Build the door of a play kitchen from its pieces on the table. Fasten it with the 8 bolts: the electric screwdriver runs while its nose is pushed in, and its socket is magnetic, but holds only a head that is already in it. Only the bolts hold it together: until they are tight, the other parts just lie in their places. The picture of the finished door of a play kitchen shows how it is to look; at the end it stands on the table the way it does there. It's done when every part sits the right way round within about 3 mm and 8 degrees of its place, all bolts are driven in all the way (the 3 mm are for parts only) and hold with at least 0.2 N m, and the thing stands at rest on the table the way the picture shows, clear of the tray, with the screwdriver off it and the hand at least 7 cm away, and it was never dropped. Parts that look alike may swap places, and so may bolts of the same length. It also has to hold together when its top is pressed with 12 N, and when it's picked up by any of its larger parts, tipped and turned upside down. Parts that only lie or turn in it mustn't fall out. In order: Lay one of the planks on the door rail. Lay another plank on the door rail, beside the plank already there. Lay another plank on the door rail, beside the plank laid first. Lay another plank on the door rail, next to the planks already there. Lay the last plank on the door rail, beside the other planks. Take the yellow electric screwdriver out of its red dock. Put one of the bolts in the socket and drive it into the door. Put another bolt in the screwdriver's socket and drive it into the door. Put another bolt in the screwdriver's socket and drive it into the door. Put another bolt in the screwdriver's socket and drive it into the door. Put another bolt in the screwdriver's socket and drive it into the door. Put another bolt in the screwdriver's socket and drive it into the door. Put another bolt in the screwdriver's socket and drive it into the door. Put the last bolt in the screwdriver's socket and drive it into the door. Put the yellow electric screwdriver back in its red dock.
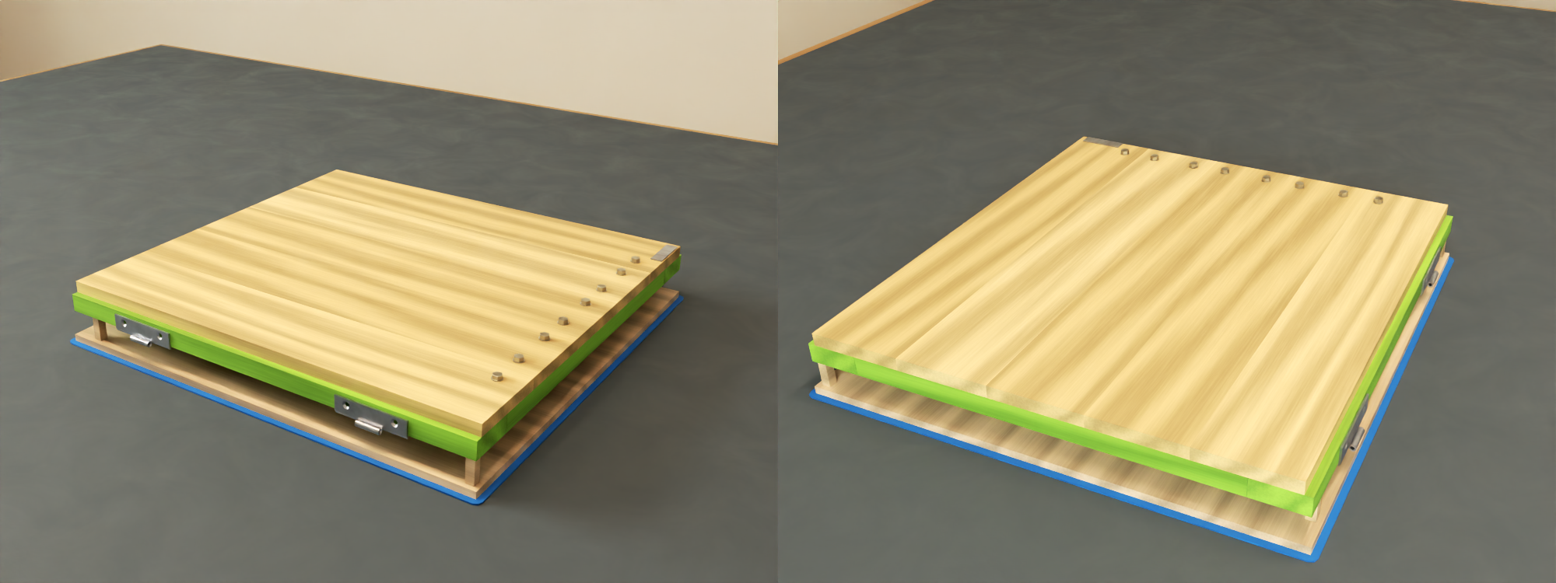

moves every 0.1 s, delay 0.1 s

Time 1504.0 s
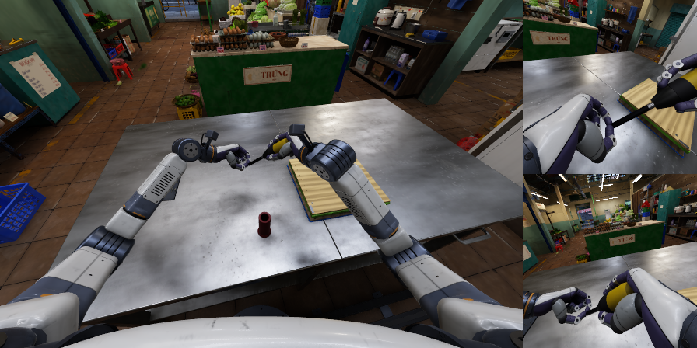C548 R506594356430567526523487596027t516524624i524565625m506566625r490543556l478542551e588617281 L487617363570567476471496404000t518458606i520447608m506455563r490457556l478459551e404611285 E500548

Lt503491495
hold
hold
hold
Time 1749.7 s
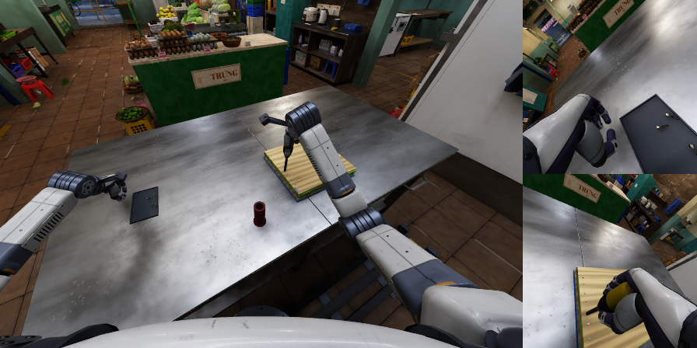C548 R524610378495600503518498598027t516524624i524565625m506566625r490543556l478542551e565608300 L363645350500600500537500407003t518466606i518440608m506456574r490459566l478461560e368594245 E500548

hold
R500506500
hold
hold
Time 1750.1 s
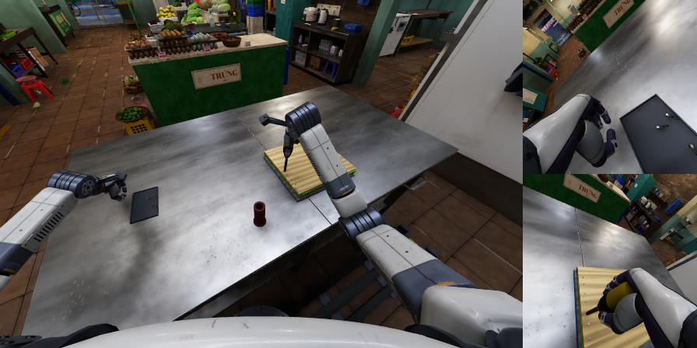C548 R524610378495600503518498598027t516524624i524565625m506567625r490543556l478542551e565609299 L363645350500600500537500407003t518466606i518440608m506456574r490459566l478461560e368594245 E500548

R500506501
hold
R500506500
R500506500
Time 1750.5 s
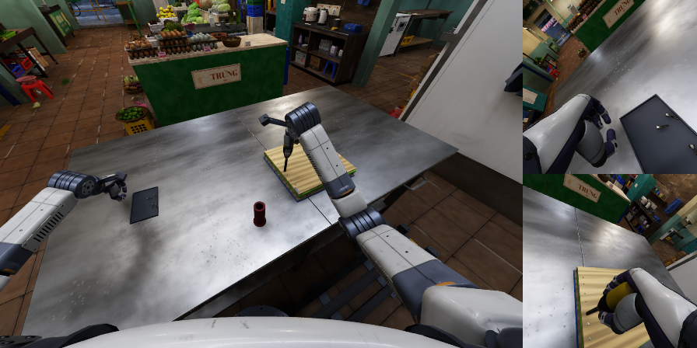C548 R524610378495600503518498598027t516524624i524565625m506566625r490543556l478542551e565609299 L363645350500600500537500407003t518466606i518440608m506456574r490459566l478461560e368594245 E500548

hold
hold
R500506500
R500507500
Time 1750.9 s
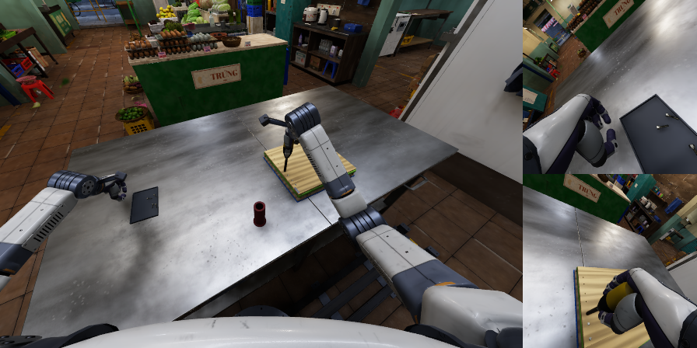C548 R524610378495600503518498598027t516524624i524565625m506567625r490543556l478542551e565609299 L363645350500600500537500407003t518466606i518440608m506456574r490459566l478461560e368594245 E500548

hold
Ri497486495
hold
Ri498487496
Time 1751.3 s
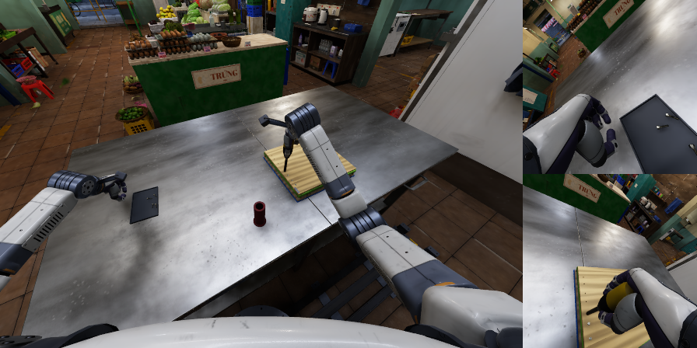C548 R523610378495600503518498598027t516524624i524565625m506566625r490543556l478542551e565609299 L363645350500600500537500407003t518466606i518440608m506456574r490459566l478461560e368594245 E500548

Rm500488496
hold
R500506501
hold
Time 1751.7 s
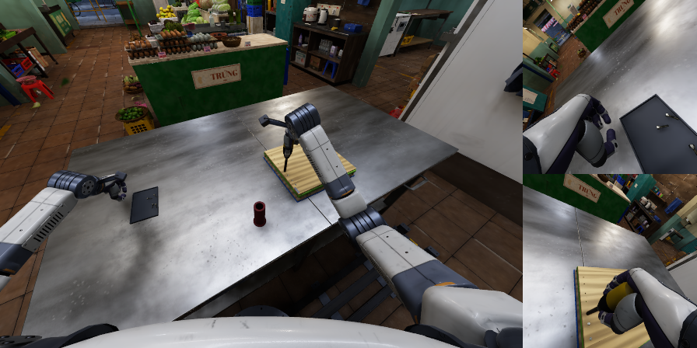C548 R523610378495600503518498598027t516524624i524565625m506567625r490543556l478542551e565609299 L363644350500600500537500407003t518466606i518440608m506456574r490459566l478461560e368594245 E500548

hold
R500506500
hold
hold
